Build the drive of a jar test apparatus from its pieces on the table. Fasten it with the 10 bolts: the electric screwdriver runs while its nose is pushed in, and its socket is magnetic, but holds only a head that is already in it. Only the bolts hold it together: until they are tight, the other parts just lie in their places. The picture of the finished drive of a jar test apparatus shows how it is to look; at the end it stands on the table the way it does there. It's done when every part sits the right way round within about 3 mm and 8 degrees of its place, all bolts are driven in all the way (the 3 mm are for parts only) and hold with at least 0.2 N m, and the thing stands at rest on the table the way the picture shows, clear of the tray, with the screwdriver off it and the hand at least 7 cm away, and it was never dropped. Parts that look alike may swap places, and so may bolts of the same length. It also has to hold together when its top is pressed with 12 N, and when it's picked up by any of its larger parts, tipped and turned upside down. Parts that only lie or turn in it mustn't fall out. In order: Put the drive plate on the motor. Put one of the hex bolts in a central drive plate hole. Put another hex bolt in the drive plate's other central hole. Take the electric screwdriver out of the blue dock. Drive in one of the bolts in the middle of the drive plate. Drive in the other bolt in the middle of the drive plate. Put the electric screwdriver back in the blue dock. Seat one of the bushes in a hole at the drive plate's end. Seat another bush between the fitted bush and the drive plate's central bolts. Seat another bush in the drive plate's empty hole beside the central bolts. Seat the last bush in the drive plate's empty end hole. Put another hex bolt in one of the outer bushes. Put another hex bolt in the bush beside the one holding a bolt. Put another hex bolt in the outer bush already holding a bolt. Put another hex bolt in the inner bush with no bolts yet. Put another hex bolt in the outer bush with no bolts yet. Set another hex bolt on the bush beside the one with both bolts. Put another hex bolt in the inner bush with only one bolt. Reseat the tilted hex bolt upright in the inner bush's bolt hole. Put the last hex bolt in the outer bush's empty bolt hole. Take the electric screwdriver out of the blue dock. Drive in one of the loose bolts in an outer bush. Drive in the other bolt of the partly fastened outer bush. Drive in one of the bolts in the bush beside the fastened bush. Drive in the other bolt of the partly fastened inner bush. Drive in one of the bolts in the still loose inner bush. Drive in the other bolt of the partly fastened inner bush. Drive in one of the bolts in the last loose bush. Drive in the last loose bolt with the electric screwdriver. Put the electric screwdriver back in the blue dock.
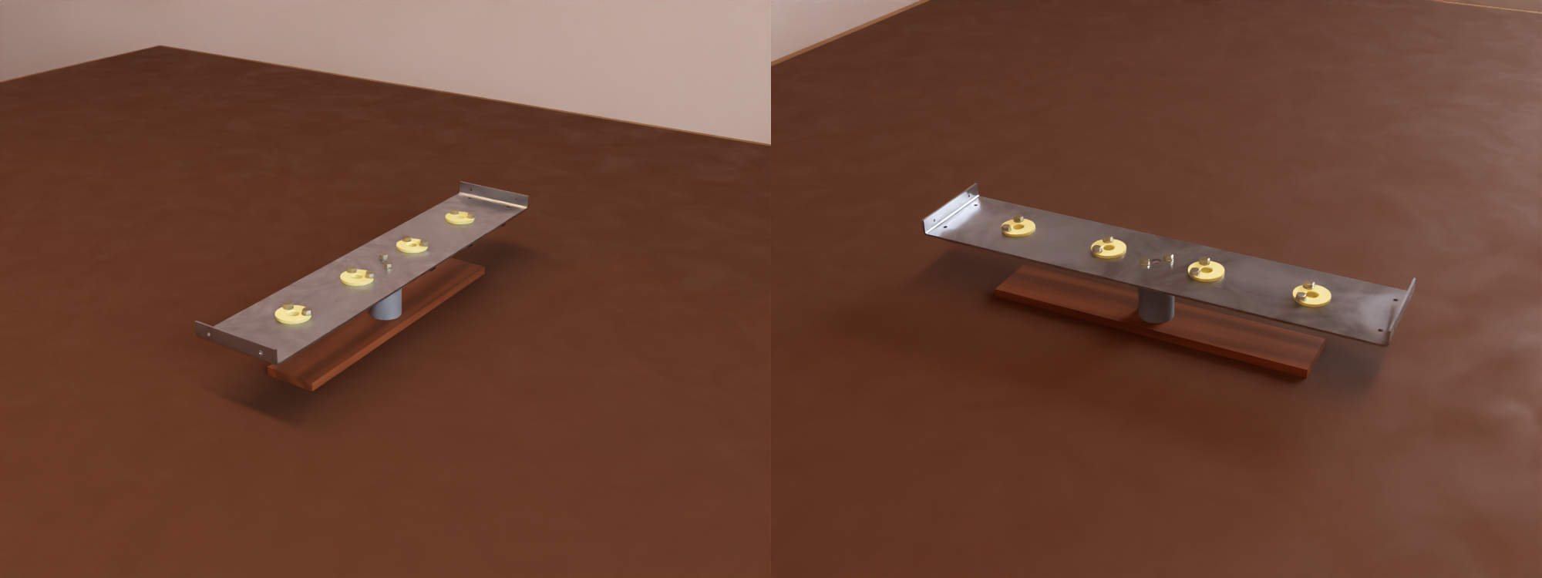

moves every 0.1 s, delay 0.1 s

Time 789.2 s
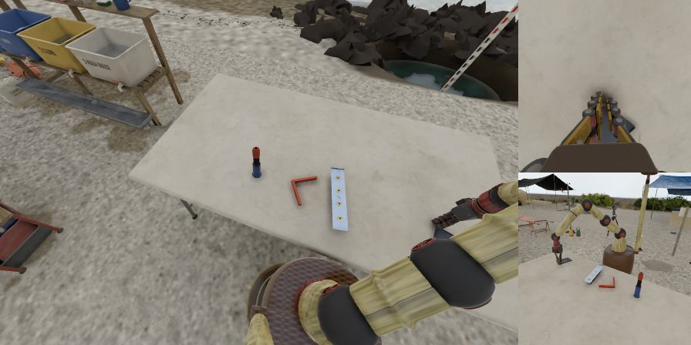C558 R694709318499600499599501513006e627567282

hold
hold
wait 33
R499498499500500500504
R499495499498500499500
